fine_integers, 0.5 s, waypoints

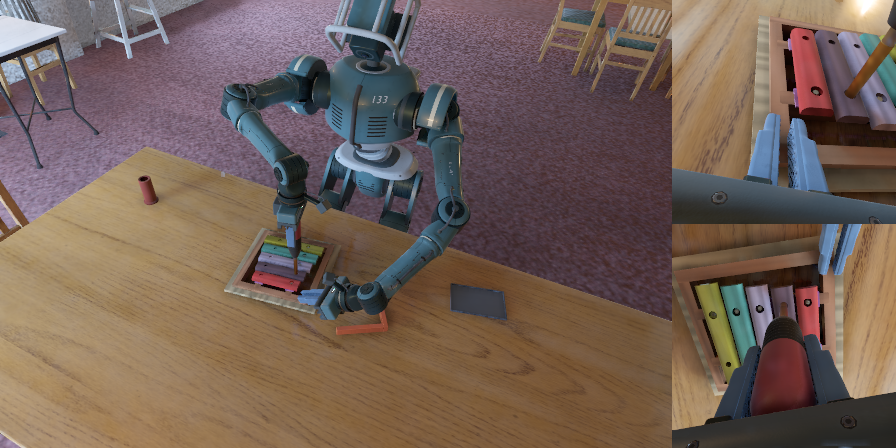R 517 2 942, 0 -1 -100, 97 26 0, 35. L 578 64 799, 1 -88 -47, -100 -1 0, 9. Base. Camera 1203 427 1718, -67 -30 -67, -43 90 3
51710,171,94157,19065,24895,-139,3486,57819,6406,79926,15675,-15604,9390,888,0,0,0

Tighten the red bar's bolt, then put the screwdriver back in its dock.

51700,136,93501,19056,24880,-216,0,57803,6449,79634,15725,-15621,9318,944,-1,-1,0
